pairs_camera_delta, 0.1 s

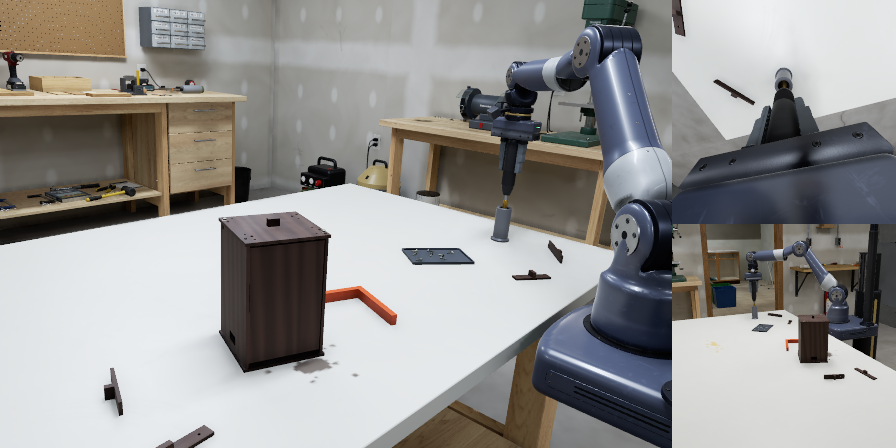R 446 -146 1408, -6 96 28, -71 -24 66, 33. Base. Camera 436, 6 -96 -29

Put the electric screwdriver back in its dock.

position x=-1 y=+22 z=+6 grip=-33
